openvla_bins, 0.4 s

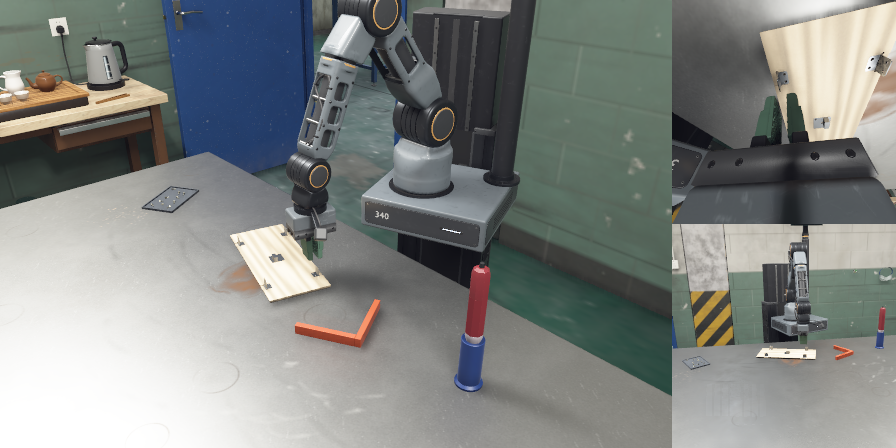R -52 59 1293, 2 88 47, -91 21 -36, 11. Base. Camera 1477, -2 -88 -47

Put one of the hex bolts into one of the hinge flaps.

125 121 132 128 128 128 30 128 128 128
